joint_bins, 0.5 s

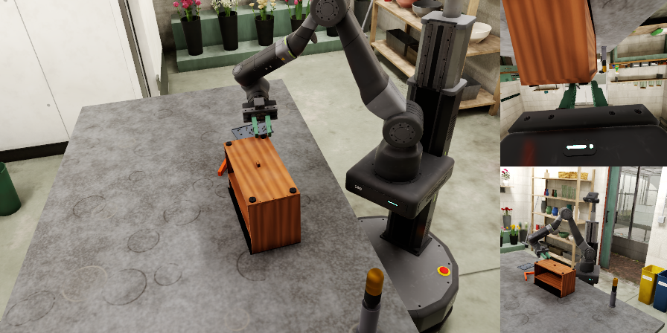R joints 65 40 81 65 101 53, 385 -297 193, 64 72 -27, -74 67 0, 29. Torso joints 355. Base. Camera 1167 478 867, -55 -60 -59, -69 72 -8

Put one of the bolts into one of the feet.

129 126 127 128 130 131 66 128 128 128 128
